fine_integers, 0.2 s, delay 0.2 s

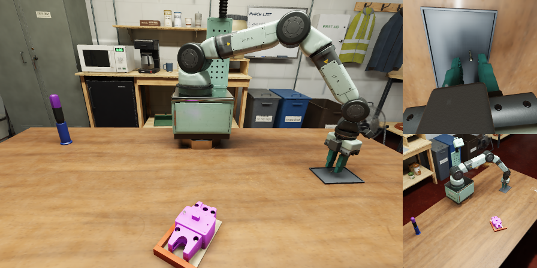R 281 482 790, -1 0 -100, -97 -26 1, 26. Camera 877 -56 1187, -91 6 -41, 5 100 3
28097,48154,78977,24938,-19067,-129,2641

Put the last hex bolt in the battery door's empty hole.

27999,48232,78974,24558,-19597,-15,2641
